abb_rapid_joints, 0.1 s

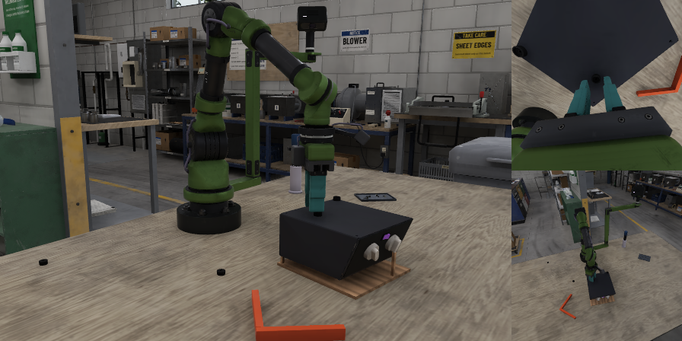R joints 28 15 20 111 -23 65 112, 365 -67 138, 0 0 -100, 71 -71 0, 27. Camera 821 -805 378, -62 76 -20, 77 64 0
MoveAbsJ [27.8,14.6,19.7,110.9,-23.5,65.1,112.1], vmax, fine, tool0;
g_MoveTo 27.4;

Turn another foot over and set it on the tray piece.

MoveAbsJ [27.2,16.0,19.5,111.6,-23.3,62.6,113.6], vmax, fine, tool0;
